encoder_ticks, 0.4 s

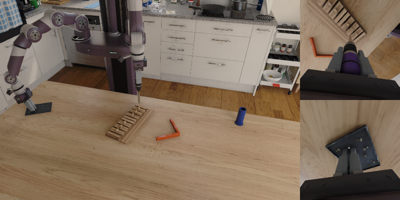R joints 28 69 27 50 17 46 -142, 480 -356 19, -5 27 -96, -98 -18 0, 7. L joints 18 9 31 108 0 31 92, 370 293 248, 0 1 -100, -94 -35 0, 36. Torso joints 765. Base. Camera 1396 602 876, -79 -19 -58, -23 97 0
2364,2829,2350,2616,2245,2576,437,7,2258,2149,2400,3282,2044,2406,3096,36,765,0,0,2048

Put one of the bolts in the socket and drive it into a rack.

2365,2831,2349,2614,2244,2578,437,2,2257,2148,2399,3282,2064,2410,3079,26,765,0,0,2048
